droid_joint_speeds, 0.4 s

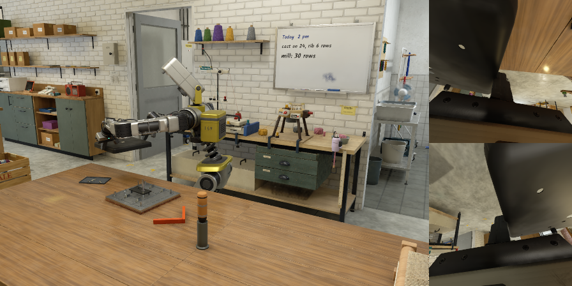R joints 70 20 -76 114 39 -117 105, 449 -75 143, 53 -25 -81, 46 89 2, 0. L joints 86 49 -89 94 75 -53 22, 583 179 144, 51 -29 -81, 47 88 -2, 0. Torso joints 348. Base. Camera -699 1887 666, 31 -92 -24, -95 -32 0

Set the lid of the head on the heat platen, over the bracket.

[-0.04, 0.04, -0.02, 0.01, -0.03, 0.02, 0.03, 1.00, -0.04, -0.05, 0.00, -0.04, -0.03, 0.03, -0.01, 1.00, 0.019, -0.012, 0.000, -0.091]
